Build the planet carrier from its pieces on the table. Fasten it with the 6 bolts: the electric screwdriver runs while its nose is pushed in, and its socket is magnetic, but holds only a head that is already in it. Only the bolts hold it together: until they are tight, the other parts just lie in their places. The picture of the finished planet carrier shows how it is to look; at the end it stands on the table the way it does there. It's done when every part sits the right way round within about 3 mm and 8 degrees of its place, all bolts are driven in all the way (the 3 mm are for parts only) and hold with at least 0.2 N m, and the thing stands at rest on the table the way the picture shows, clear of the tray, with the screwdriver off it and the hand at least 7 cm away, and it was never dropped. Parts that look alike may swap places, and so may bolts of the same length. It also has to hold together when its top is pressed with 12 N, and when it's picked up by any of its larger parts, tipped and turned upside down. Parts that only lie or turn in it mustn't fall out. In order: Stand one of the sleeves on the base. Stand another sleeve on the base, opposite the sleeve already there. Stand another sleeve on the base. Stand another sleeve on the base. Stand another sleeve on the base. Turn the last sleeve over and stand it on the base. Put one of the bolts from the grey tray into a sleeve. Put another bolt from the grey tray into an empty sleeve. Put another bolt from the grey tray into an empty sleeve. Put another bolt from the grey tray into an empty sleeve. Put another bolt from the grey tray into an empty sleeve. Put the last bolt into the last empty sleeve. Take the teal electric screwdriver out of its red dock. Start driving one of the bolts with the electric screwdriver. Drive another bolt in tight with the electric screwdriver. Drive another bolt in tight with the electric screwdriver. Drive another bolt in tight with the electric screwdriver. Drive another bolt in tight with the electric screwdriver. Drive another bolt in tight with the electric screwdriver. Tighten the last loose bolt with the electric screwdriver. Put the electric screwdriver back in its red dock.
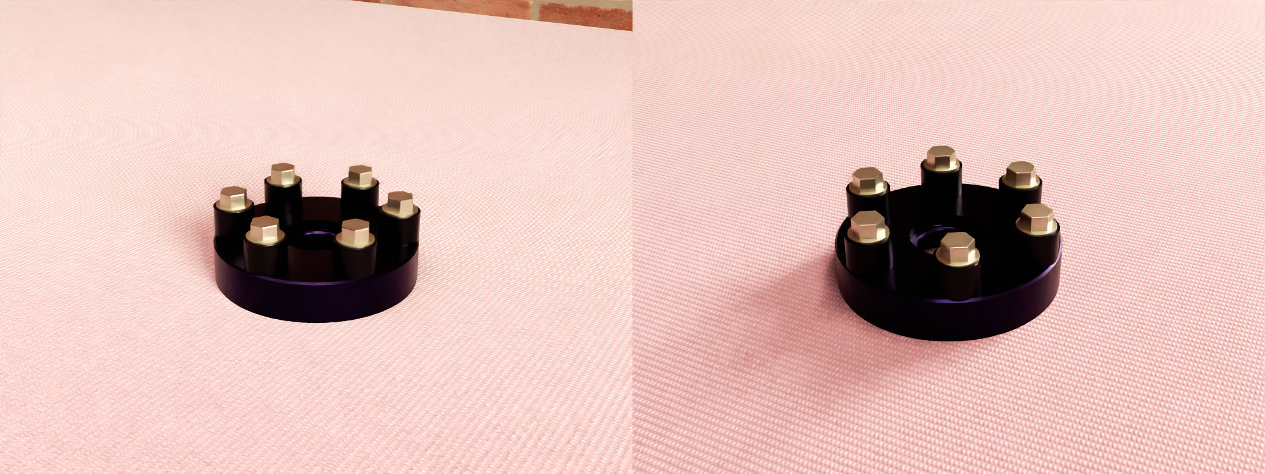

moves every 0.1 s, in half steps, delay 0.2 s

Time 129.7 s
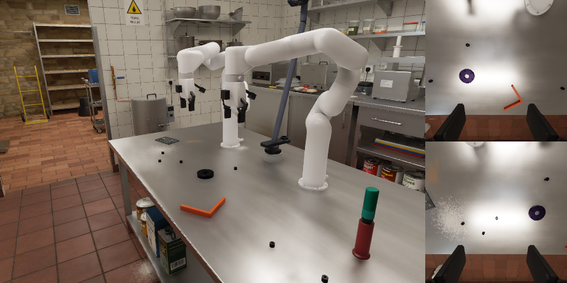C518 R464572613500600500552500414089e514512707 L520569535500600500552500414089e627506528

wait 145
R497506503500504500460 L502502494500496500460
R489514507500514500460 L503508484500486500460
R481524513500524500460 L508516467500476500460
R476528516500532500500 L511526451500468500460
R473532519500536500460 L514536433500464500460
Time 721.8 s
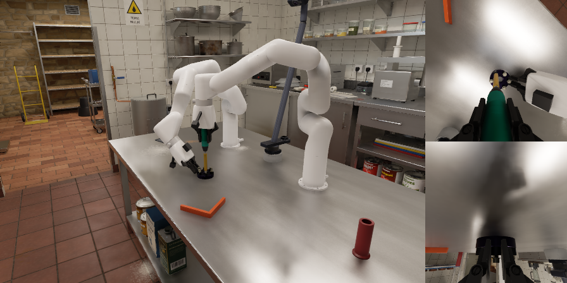C518 R476639568564573476536500593016e485523646 L489596555500600500407500538033e590507536

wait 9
L500502500
hold
L500504500
L500504500
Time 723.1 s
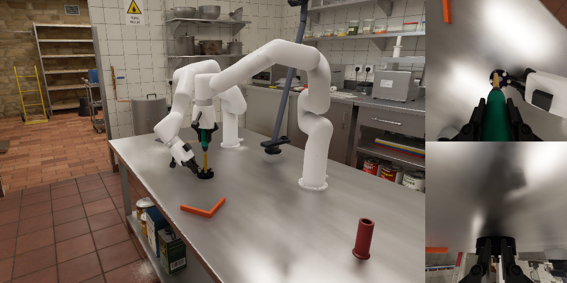C518 R476639568564573476536500593016e485523646 L488596555500600500407500538033e590507536

L500504500
L500504500
L499502502
L500504500
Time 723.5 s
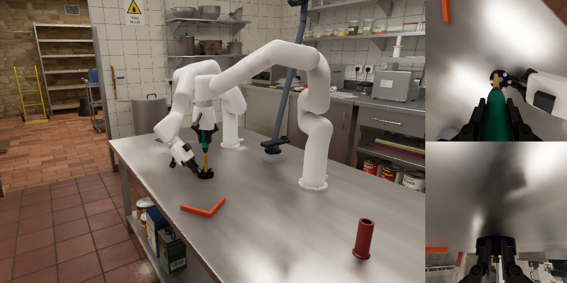C518 R476639568564573476536500593016e485523646 L489597555500600500407500538033e590507536

L500504500
hold
hold
hold
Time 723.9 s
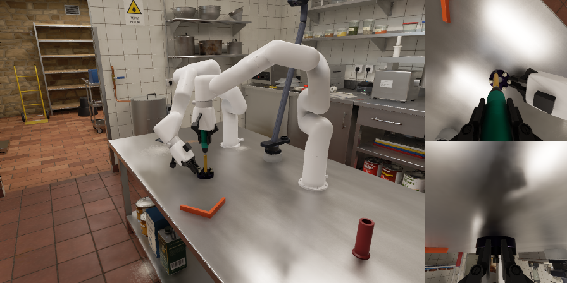C518 R476639568564573476536500593016e485523646 L488598555500600500407500538033e589507536

hold
hold
hold
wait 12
L502502499
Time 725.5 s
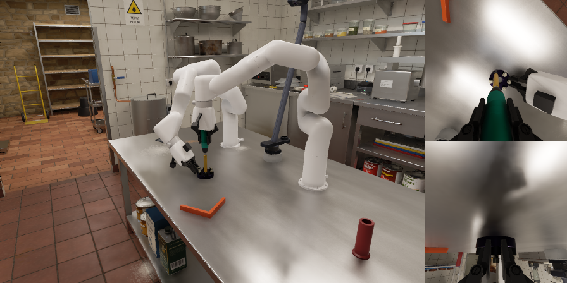C518 R476639568564573476536500593016e485523646 L488598555500600500407500538033e589507536

L503500497
L503502497
hold
L502506499
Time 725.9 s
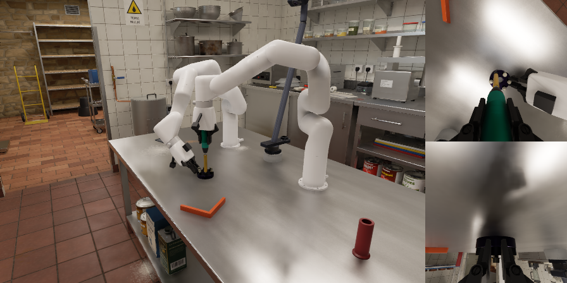C518 R476639568564573476536500593016e485523646 L489598555500600501407500538033e590507536

L502508499
L502510499
L502510499
L504510499
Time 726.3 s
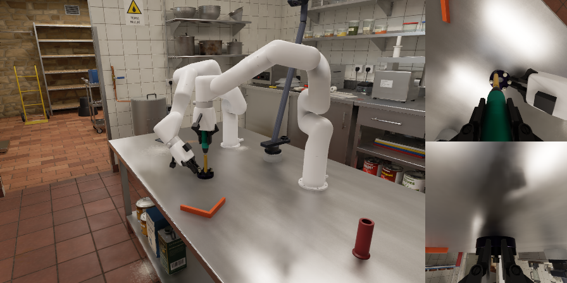C518 R476639568563573476536500593016e485523646 L489598555500600501407499538033e590507536

L504510499
hold
L504512499
hold
